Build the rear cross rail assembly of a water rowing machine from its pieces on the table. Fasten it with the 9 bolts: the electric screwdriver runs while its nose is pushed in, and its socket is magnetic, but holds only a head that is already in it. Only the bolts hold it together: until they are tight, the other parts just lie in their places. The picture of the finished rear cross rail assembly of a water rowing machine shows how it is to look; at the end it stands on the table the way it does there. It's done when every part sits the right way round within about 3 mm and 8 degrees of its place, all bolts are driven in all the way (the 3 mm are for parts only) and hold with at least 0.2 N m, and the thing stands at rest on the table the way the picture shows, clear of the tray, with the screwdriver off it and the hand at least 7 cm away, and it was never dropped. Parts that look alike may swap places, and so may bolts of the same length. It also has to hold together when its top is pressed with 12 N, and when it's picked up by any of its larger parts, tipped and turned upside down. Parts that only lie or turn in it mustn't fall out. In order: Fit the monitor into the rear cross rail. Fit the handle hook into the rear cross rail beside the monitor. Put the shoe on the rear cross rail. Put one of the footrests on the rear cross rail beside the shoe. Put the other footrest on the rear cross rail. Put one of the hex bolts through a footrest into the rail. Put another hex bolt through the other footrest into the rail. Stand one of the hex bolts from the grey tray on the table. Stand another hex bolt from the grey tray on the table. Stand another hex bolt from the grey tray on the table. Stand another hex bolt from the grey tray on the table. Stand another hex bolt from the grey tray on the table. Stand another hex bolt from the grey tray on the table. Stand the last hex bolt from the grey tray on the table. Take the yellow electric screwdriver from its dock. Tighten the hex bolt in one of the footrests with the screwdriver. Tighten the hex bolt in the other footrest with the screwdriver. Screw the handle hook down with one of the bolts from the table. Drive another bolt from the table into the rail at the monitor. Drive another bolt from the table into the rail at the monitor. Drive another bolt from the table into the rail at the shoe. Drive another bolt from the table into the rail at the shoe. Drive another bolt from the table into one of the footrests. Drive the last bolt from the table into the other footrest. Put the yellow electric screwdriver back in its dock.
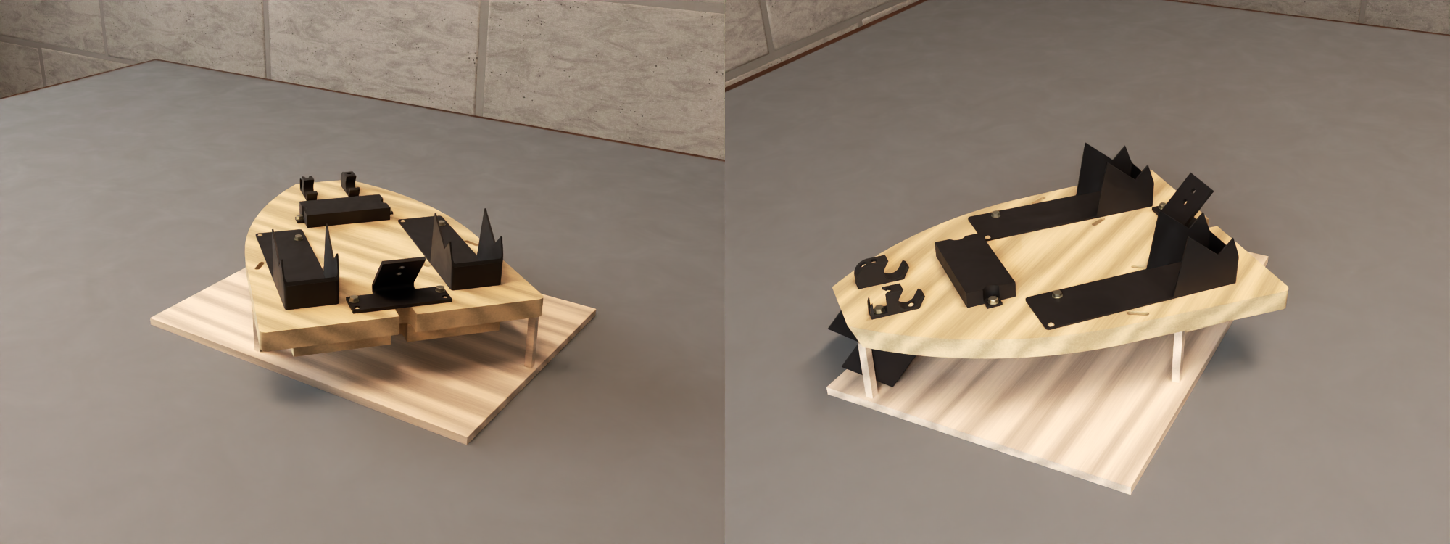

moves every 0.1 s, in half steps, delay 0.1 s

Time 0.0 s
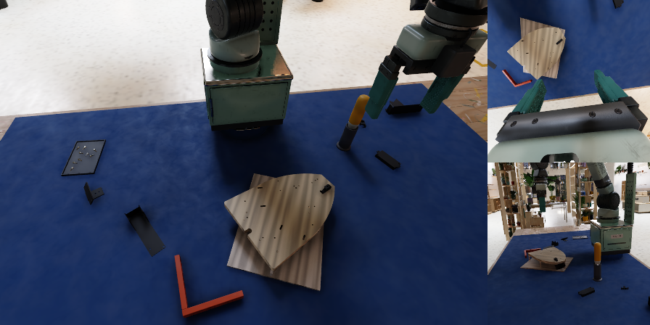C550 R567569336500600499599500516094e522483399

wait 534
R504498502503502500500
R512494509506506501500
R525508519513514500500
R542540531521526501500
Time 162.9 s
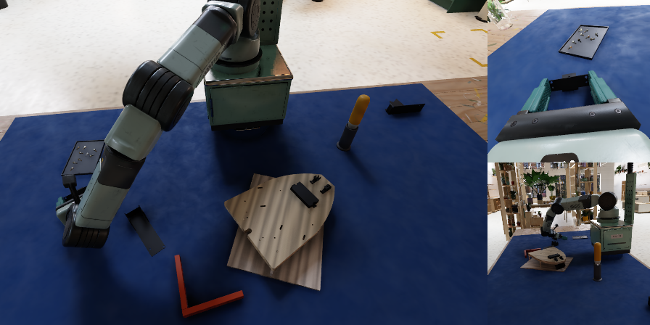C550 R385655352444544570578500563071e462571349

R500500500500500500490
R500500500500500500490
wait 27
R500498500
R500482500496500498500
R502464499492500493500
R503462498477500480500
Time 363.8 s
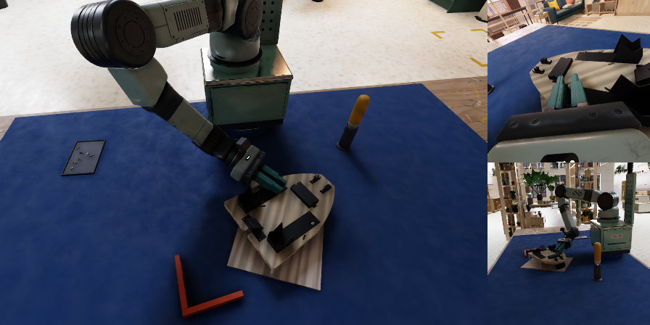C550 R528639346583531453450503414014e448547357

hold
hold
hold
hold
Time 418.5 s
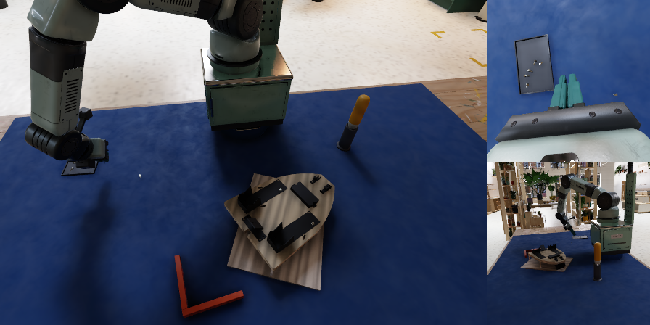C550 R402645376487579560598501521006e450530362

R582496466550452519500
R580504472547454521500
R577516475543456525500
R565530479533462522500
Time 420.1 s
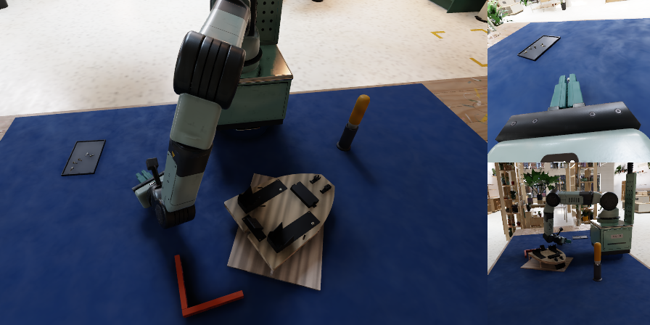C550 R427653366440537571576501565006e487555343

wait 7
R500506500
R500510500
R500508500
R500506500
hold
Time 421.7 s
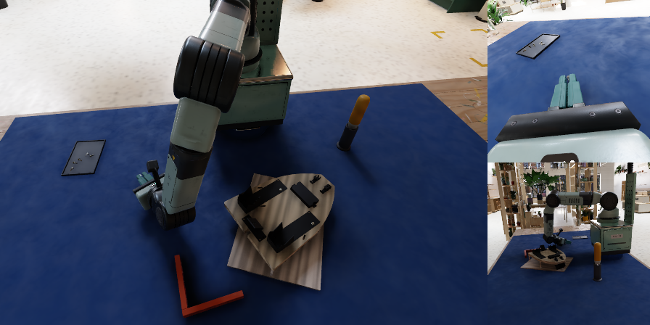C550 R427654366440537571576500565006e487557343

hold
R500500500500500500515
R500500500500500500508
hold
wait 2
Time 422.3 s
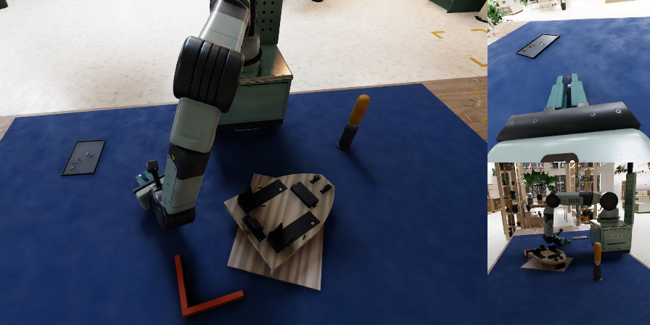C550 R427654366440537571576500565014e487557343

hold
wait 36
R498490501
R496474501497500500504
R472472504487498490500
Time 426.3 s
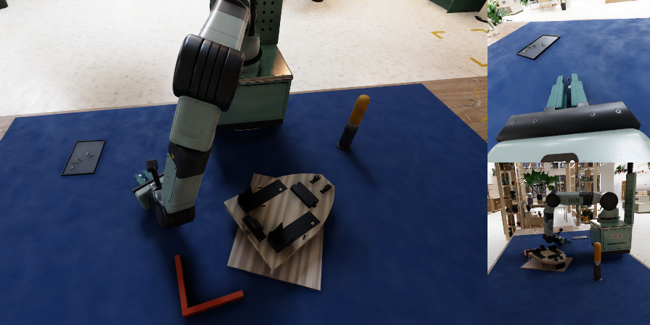C550 R426652367440537571576500565014e487554343

R441480509474494477500
R420490518465490469500
R415498521462490464500
R416500526460490463500
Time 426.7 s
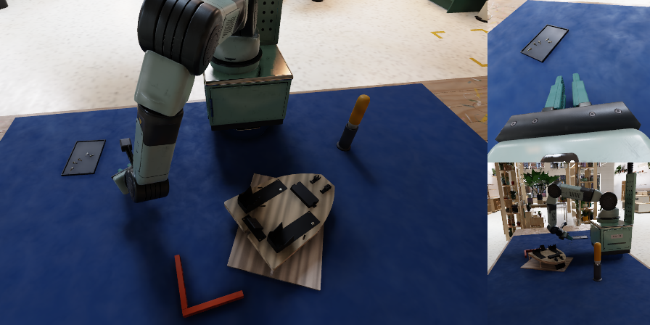C550 R412650369447563556572500569018e473537349

R414500530460490463500
R419502533463490463504
R421502539465490462500
R427502543466490463500e362456635
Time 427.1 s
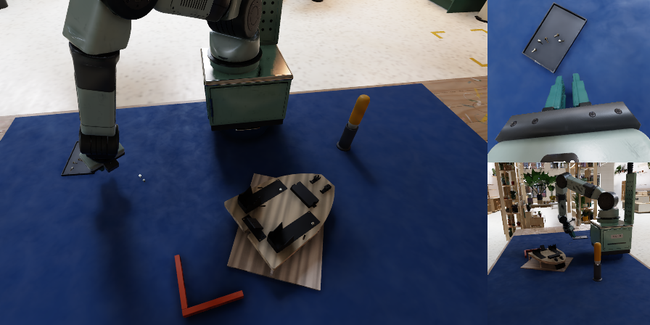C550 R394650377465588533567499574022e446523368

R429500543467490465500e373472649
R433502545470492465500e384490663
R436502551472492464500e392510677
R446506548475492469500
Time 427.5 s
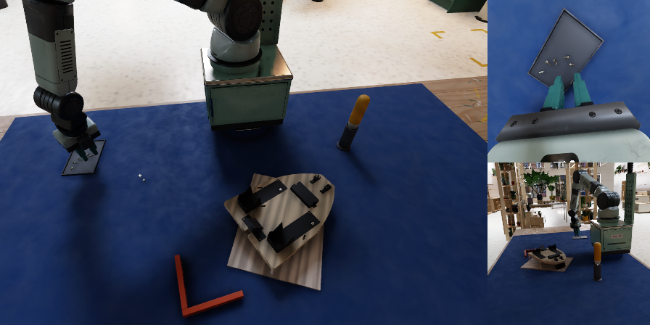C550 R380650386488599511562499579022e421521401

R458512541480494475500
R477514523488496484500
R490508510
hold
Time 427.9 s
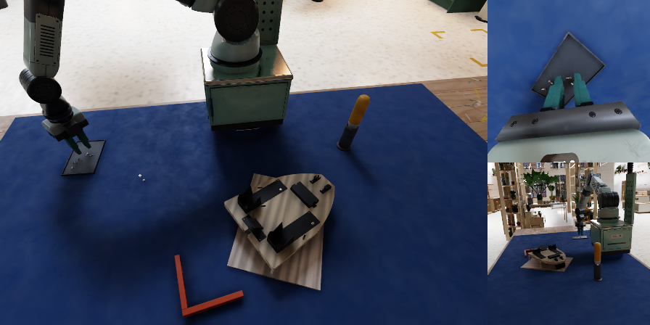C550 R374652392500600501559500581022e412527420

hold
R501500502500500500500
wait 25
R500504497499500498496
R502510496497500500500
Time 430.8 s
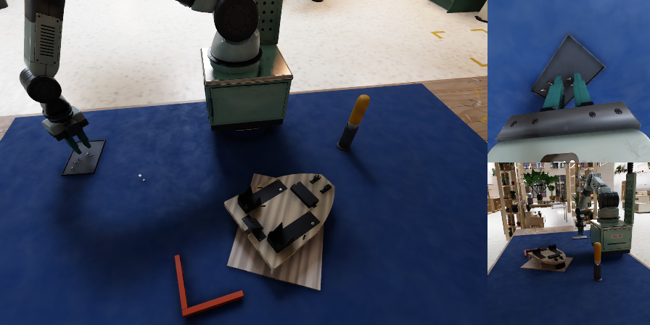C550 R374652392500600501559500581022e412527420

R502514496
R500516497
R499516498
R500516500
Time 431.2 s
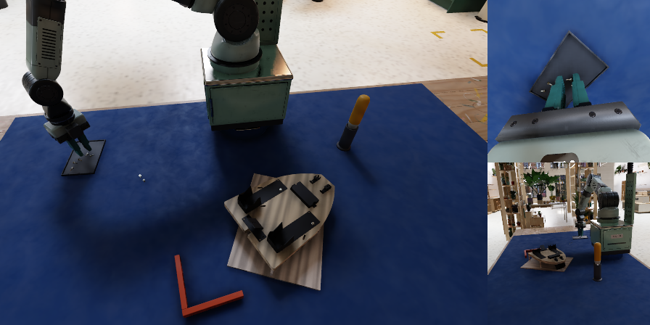C550 R374655392500600500559500581018e411529419

R500514500
R500510500
R500506500500500500482
hold
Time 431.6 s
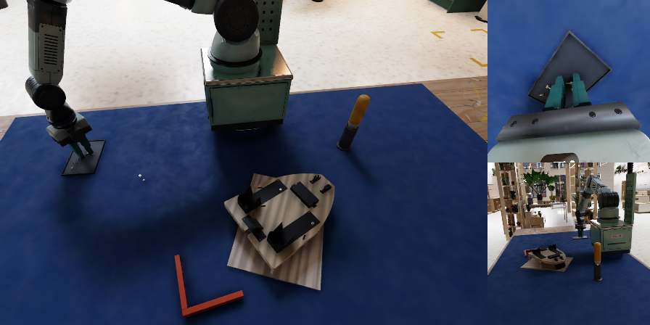C550 R374658392500600500559500581018e411531419

hold
hold
hold
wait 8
R495500504
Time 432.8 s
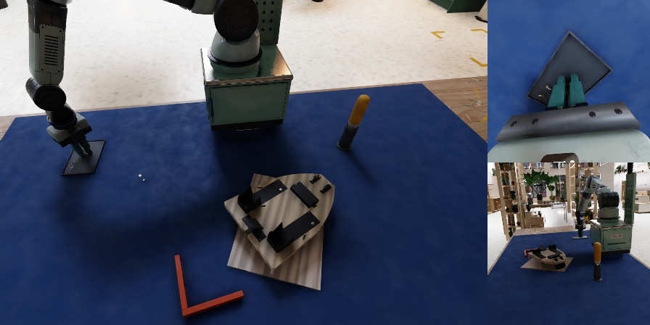C550 R374658392500600500559500581011e411531419

R489498509
R491498507
R497502502500500500514
R498502501500500500507
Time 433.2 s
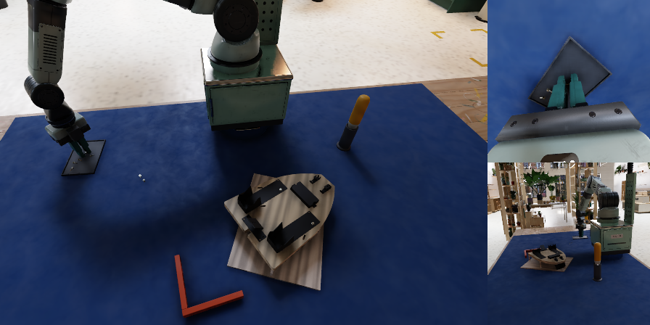C550 R373658393500600500559500581011e410532420

hold
hold
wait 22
R500496500500502500500
R502484499500510500500
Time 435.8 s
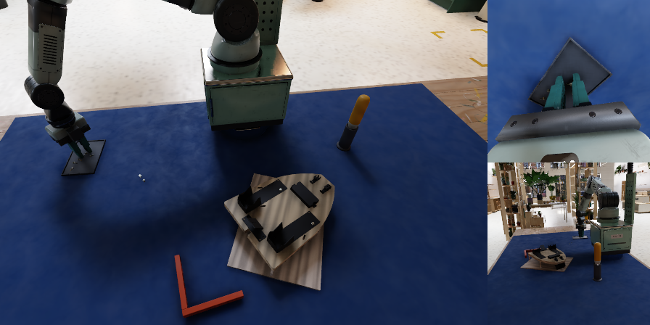C550 R373658393500600500559500580018e410532420

R503478500499526498500
R504482502499548498500
R505490503499566498500
R506494501499574498500
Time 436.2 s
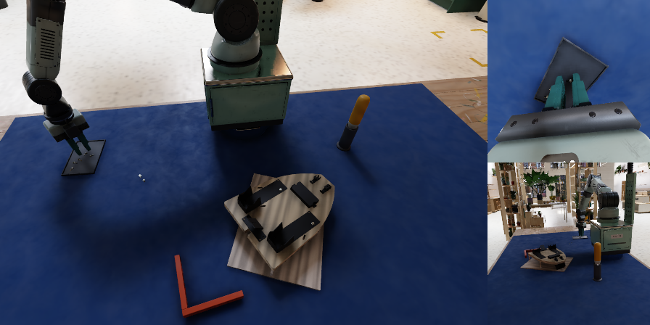C550 R373654393500600499582501557018e412528419

R504494502497574500503
R504494502497574500500
R505494503497574500496
R505494503497572500500
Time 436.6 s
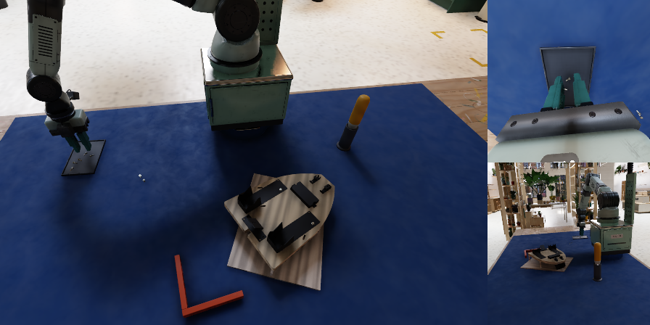C550 R374653394500600497599501513021e414525415

R505494503497574500500
R504496502497572500500
R502498503498566501500
R502498503498552501500
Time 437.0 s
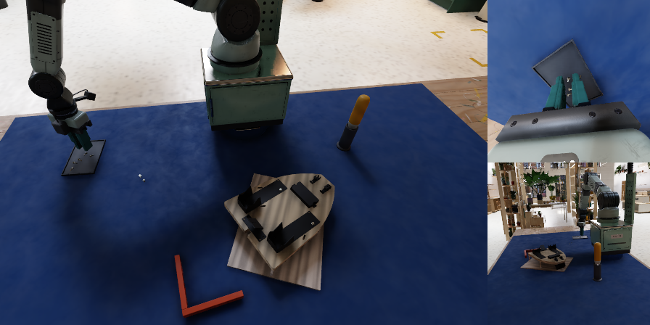C550 R375652395496600495589501455017e416523411

R503498500500534500500
R501498502500516500500
R500500500
hold
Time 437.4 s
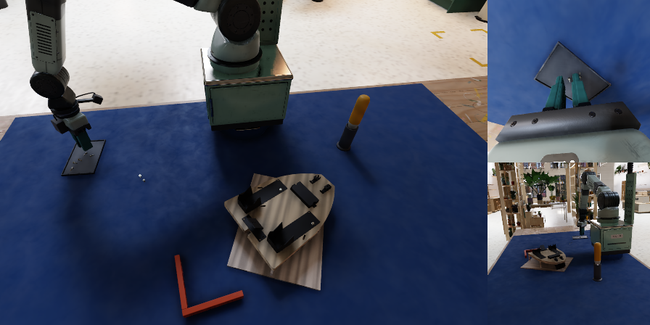C550 R375652395495600495581501441017e417522410

hold
hold
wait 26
R500504500499500498494
R503510500500502497500
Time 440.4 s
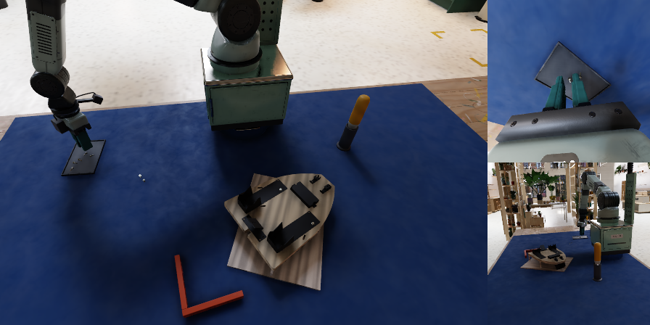C550 R375652395496600495581500442013e417523410

R503516500
R500516500
R500516500
R500516500
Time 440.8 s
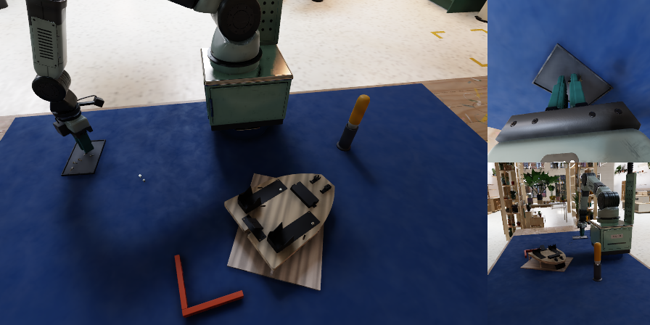C550 R375655395497600496581500441011e416525409

R500514500
R500512500
R500508500500500500489
hold
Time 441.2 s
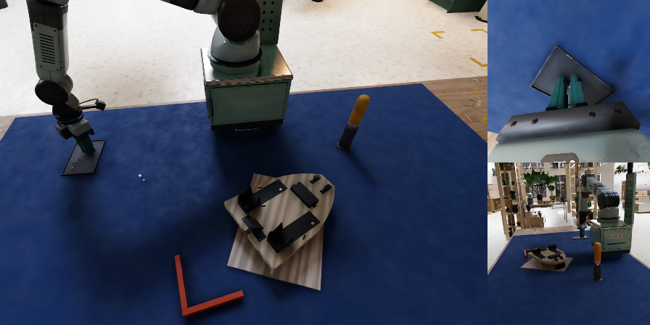C550 R375658395497600496581500441011e415527409

hold
hold
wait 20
R503484498502502499500
R508464494505506496500
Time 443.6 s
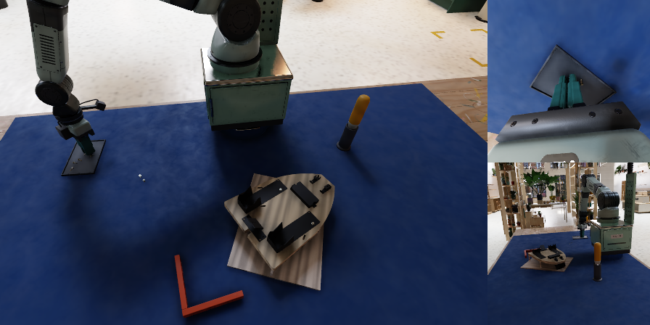C550 R376657395497600496580500441006e415526409

R524456479513522487500
R545460460524542476500
R559470449531554468500
R565478446530558464500
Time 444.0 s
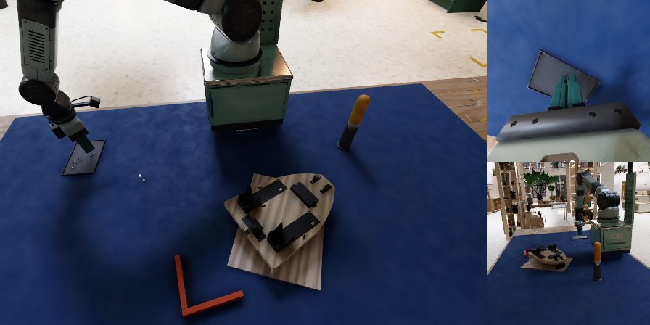C550 R384648388513599509562499421006e423524394

R569488448525558460500
R572492446519558457500
R572492449513558454500
R572492449508560453500
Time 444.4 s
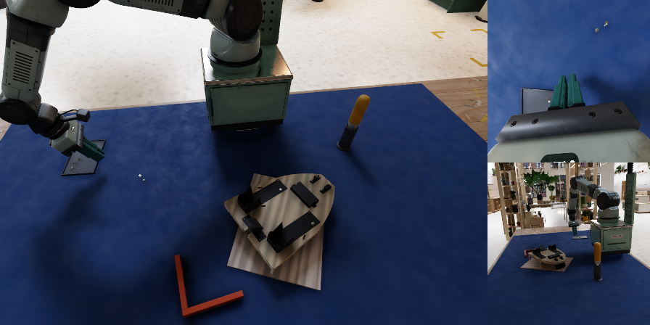C550 R399646377546588511523500403006e423533386

R573494450504560451500
R571496451498560453500
R570498450493560452500
R568500451488560453500
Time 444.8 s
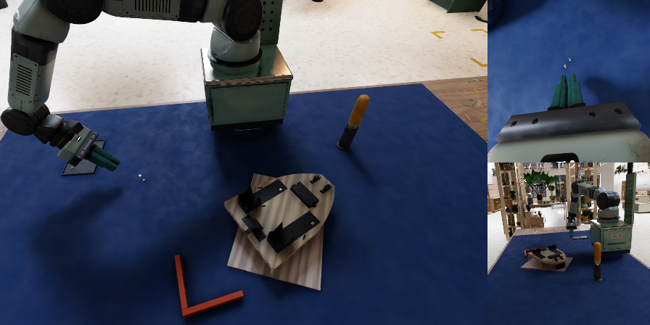C550 R414645366573567485480500402006e418540391

R567508452483560455500
R562518456479558460500
R545532470482544471500
R525544483489526483500
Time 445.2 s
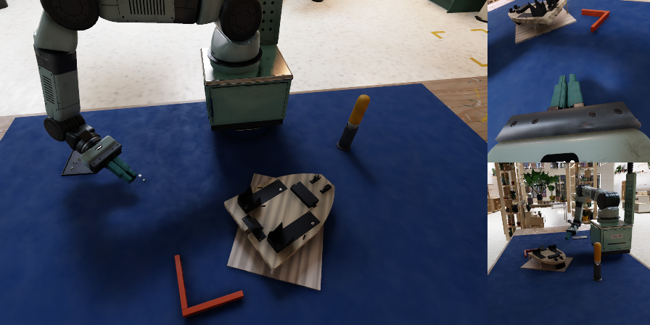C550 R427649357576541449444500417006e411549400

R509534493495512494500
R503516498
hold
R501500502500500500500
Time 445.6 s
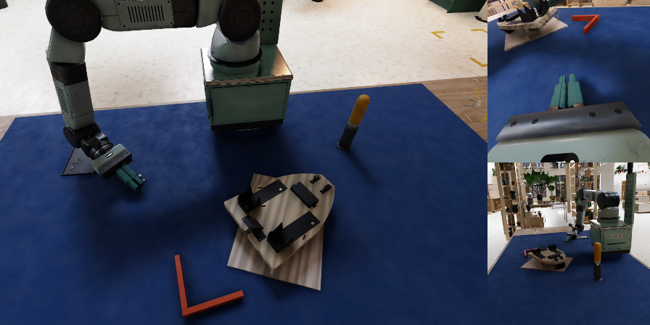C550 R429653357574538444440500420006e410554402

hold
R500500500
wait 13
R500502500498498501500
R500504500497498502500
R501506502497498502500
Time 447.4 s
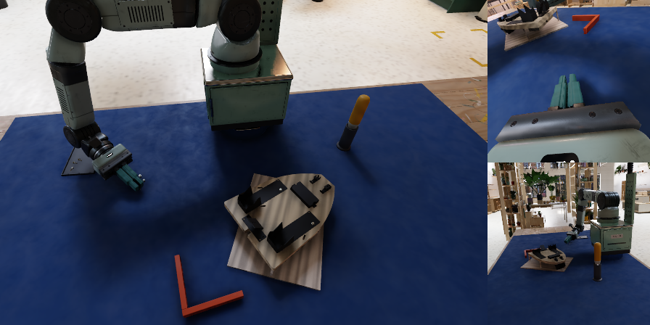C550 R429653357574537445441499420006e410555402

R501506502
R500504500
hold
hold
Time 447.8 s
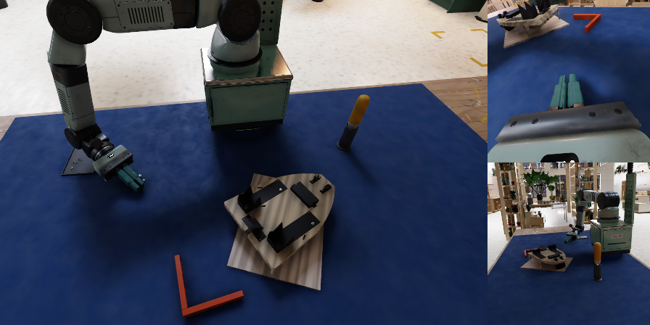C550 R429654357574537445441498419006e410556402

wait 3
R500500500500500500515
R500500500500500500508
hold
hold
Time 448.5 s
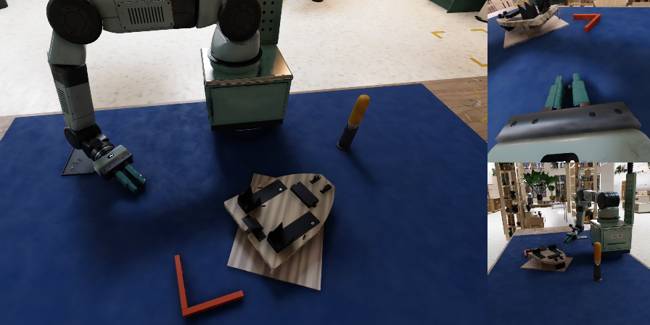C550 R429654357574538445441498419017e410556402

hold
hold
hold
hold
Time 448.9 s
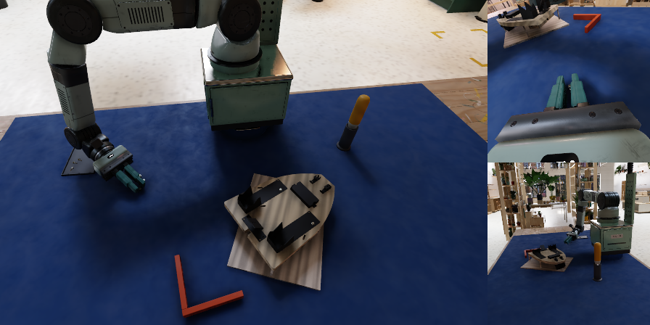C550 R429654357574538445441498419014e410555402

hold
hold
hold
hold
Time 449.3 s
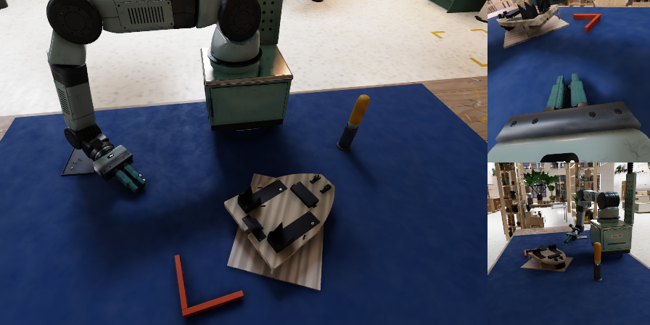C550 R429654357574538445441498419014e410555402

hold
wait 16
R497492500501502502500
R493474501504506502500
R478468505515518506500
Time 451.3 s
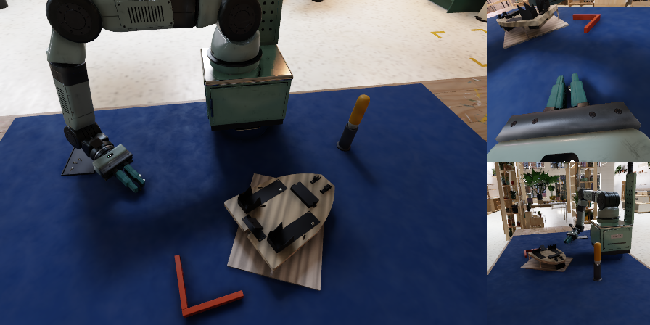C550 R428652357573539444439498420014e410552403

R456480509529536511500
R441492516540548515500
R435498521547552514500
R433500525551552513500
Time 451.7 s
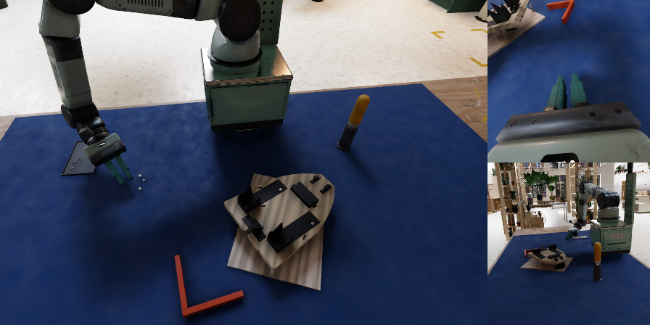C550 R415649360546564438415511449014e413536404

R432502530553552512500
R435502534553552512504
R434502536554552511500
R435502541553552509500
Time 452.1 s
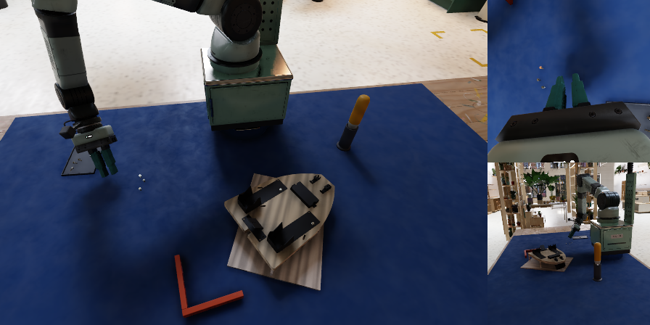C550 R403649367521585453402516485018e422524396

R439502543551552506500
R439502548548554506500
R437502552547558504500
R438502554541560501500
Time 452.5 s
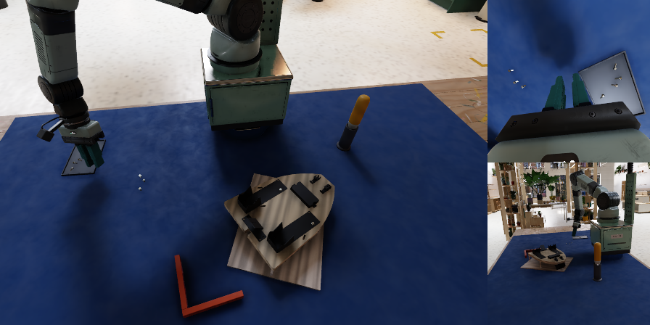C550 R389649377504598480405510531018e431523383

R441502554537560499503
R448506551533556497500
R464512538522542495496
R480514523513526497500
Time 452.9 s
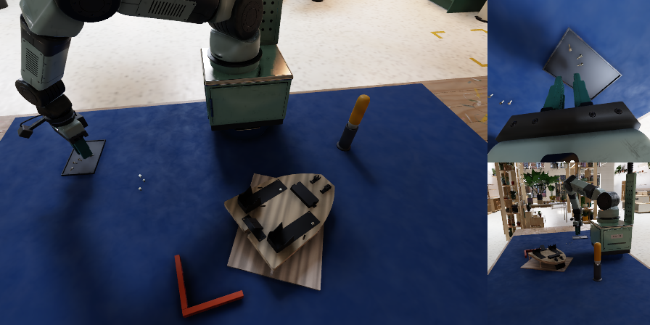C550 R379650387502600501424501565019e434534373

R491508512504512499500
hold
R498500501500500500500
hold
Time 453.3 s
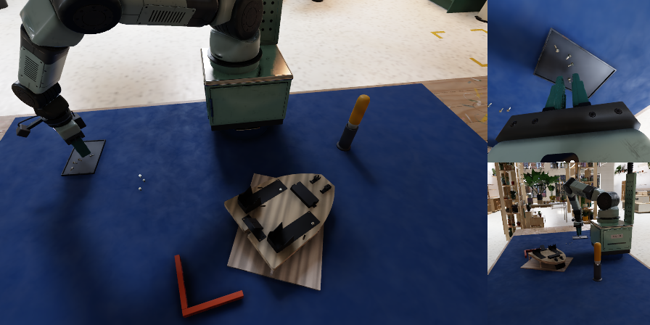C550 R377651388503600503428500569017e433536373

hold
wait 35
R502502499500502500494
R502508499
R502516499502502499500
